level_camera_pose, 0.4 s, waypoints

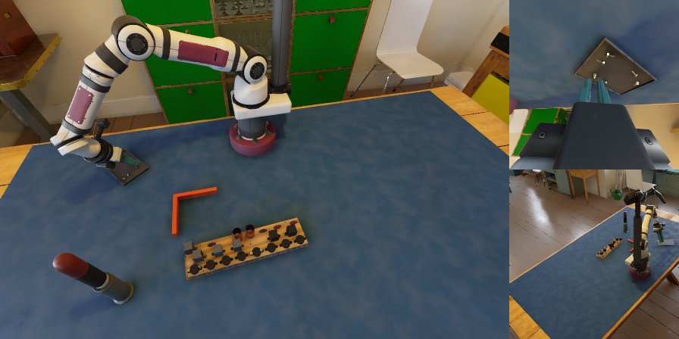R -427 580 525, 7 87 50, -99 0 14, 11. Camera 614, -2 77 64, 100 3 0
R393645381507587550401500514011

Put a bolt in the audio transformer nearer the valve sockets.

R393649383
